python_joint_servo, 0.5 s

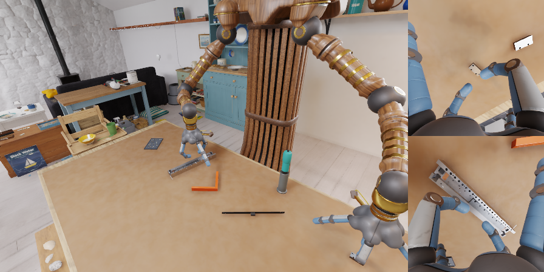R joints 52 42 -100 106 42 -95 68, 549 -110 64, 0 1 -100, 98 -19 0, 48, tips 0 -33 163, 146 0 157, 0 34 163, -146 0 158. L joints 84 57 -91 71 59 -79 -10, 554 715 53, 0 0 -100, -100 1 0, 32, tips 0 26 163, 146 0 157, 0 -26 163, -146 0 157. Torso joints 458. Base. Camera 1161 658 737, -59 -65 -49, -71 70 -7
right.servo_j([0.899, 0.738, -1.749, 1.857, 0.726, -1.651, 1.189])
right.gripper.move(0.048)
right.move_thumb(0.000, -0.033, 0.163)
right.move_index(0.146, 0.000, 0.157)
right.move_middle(0.000, 0.034, 0.163)
right.move_ring(-0.146, 0.000, 0.158)
left.servo_j([1.467, 1.001, -1.580, 1.242, 1.029, -1.387, -0.183])
left.gripper.move(0.032)
left.move_thumb(0.000, 0.026, 0.163)
left.move_index(0.146, 0.000, 0.157)
left.move_middle(0.000, -0.026, 0.163)
left.move_ring(-0.146, 0.000, 0.157)
torso.move(0.458)
base.move(0.000, 0.000, 0.000)

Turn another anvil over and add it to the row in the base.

right.servo_j([0.899, 0.739, -1.748, 1.861, 0.727, -1.654, 1.190])
right.gripper.move(0.047)
right.move_ring(-0.145, 0.000, 0.158)
left.servo_j([1.434, 0.969, -1.596, 1.152, 1.018, -1.316, -0.221])
left.gripper.move(0.033)
left.move_thumb(0.000, 0.026, 0.162)
left.move_ring(-0.145, 0.000, 0.157)
torso.move(0.457)
